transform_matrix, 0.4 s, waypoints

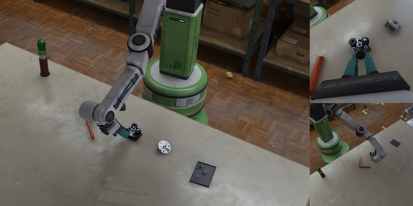R 847 74 42, -52 38 -77, 59 81 0, 25. Base. Camera 2138 657 1349, -73 -26 -63, -37 93 5
matrix: -0.623 0.588 -0.516 0.847 0.452 0.809 0.376 0.074 0.639 0.001 -0.769 0.042; gripper: 0.025
base: 0.000 0.000 0.000

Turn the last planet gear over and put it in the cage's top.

matrix: -0.630 0.573 -0.523 0.839 0.441 0.819 0.367 0.081 0.639 0.001 -0.769 0.037; gripper: 0.000
